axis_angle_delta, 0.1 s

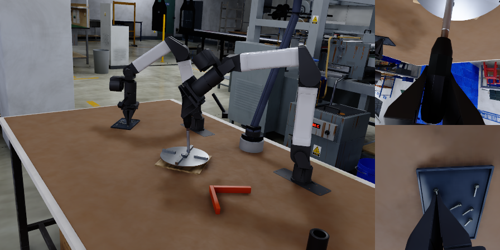R 341 -469 15, 0 -1 -100, 80 -59 0, 1. L 327 -39 179, 46 -56 -69, 78 63 0, 29. Camera 1032 922 531, -57 -76 -31, -81 58 6

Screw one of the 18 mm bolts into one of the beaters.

right position: 0.0 0.0 0.0; gripper: 0.0
left position: -0.3 0.4 -0.1; rotation: -0.85 -0.52 0.08 1.4; gripper: 1.9
